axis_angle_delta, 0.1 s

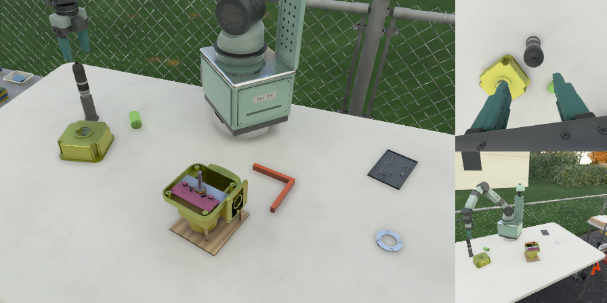R 462 -215 265, 3 -4 -100, -83 -56 0, 58. Camera 514 995 810, -32 -69 -65, -91 42 0

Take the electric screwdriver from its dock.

position: 0.6 -2.4 -1.2; rotation: 0.42 0.34 -0.84 4.2
